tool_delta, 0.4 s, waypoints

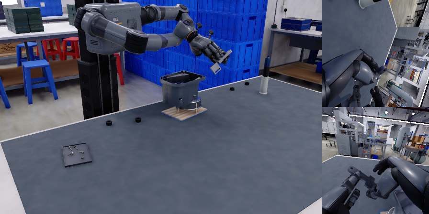R 272 341 1468, 59 81 0, 33 -25 -91, 60, tips 17 8 123, 27 84 125, 6 85 125, -13 40 67. L 327 340 1498, 29 -22 -93, -58 -81 1, 5, tips 17 -37 123, 25 -58 124, 6 -59 124, -14 -43 56. Base. Camera 613, 0 39 92, 100 0 0

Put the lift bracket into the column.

R501501524500501500500t500500500i500500500m500500500r500500500 L500500500500500500495t507463480i498521490m500519490r500500500 B500500500
